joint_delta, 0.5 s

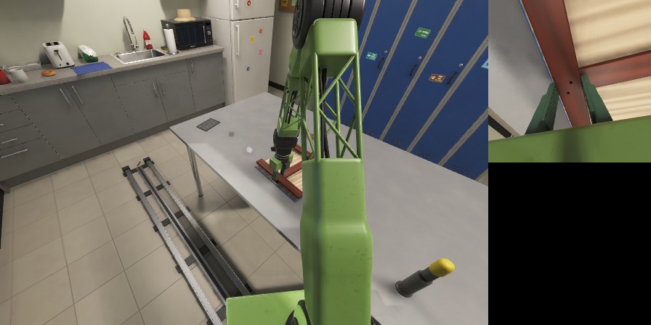R joints 4 40 126 0 14 -36, 698 -48 22, 0 0 -100, 52 -86 0, 40. Torso joints 580. Base. Head -5 42. Camera 23 187 748, 74 -7 -67, -9 -100 0

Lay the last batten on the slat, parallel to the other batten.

R499500500497500504515 B500500500 E501500
